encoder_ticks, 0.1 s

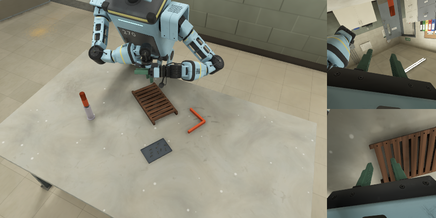R joints 82 -13 -90 105 55 -100 147, 243 159 88, 7 11 -99, 56 82 13, 46. L joints 19 54 0 133 -62 35 96, 412 183 290, 42 -91 0, 78 37 50, 46. Torso joints 429. Base. Camera 1222 734 1118, -58 -28 -76, -44 90 0
2980,1905,1026,3239,2671,911,3718,46,2262,2658,2052,3557,1344,2449,3135,46,429,0,0,2048

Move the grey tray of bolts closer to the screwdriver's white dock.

2995,1893,1059,3221,2716,875,3705,46,2262,2658,2052,3557,1344,2449,3136,46,429,0,0,2048
